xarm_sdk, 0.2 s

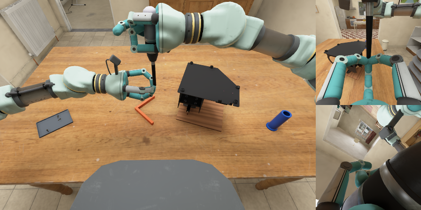R 432 89 465, 0 100 -3, -99 0 -10, 2, tips 0 0 136, -5 -3 83, 13 -16 81. L 442 3 287, 0 -100 -10, -86 -5 50, 0, tips 0 7 132, 5 -5 132, -8 -5 132. Base. Camera 103 0 613, 63 -1 -77, -1 -100 0
right.set_servo_cartesian([431.8, 89.0, 464.8, -106.0, 83.8, -15.9])
right.set_gripper_position(12)
right.move_thumb(0.0, 0.3, 135.9)
right.move_index(-5.5, -3.0, 82.8)
right.move_middle(13.0, -15.9, 80.5)
left.set_servo_cartesian([442.3, 2.9, 286.9, 101.1, -59.3, -9.6])
left.set_gripper_position(0)
left.move_thumb(0.0, 7.2, 132.2)
left.move_index(4.8, -4.5, 132.4)
left.move_middle(-7.8, -4.5, 132.1)
base.move(0.0, 0.0, 0.0)

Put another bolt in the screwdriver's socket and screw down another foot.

right.set_servo_cartesian([431.5, 85.8, 471.8, -99.2, 84.1, -9.1])
right.set_gripper_position(18)
right.move_thumb(0.0, 0.4, 135.9)
right.move_index(9.5, 18.0, 22.8)
right.move_middle(-20.5, 1.6, 19.5)
left.set_servo_cartesian([442.2, 2.8, 288.0, 101.2, -59.3, -9.6])
left.move_thumb(0.0, 3.3, 128.9)
left.move_index(-0.3, 0.2, 127.2)
left.move_middle(0.2, -0.3, 126.8)
base.move(0.0, -0.1, 0.0)
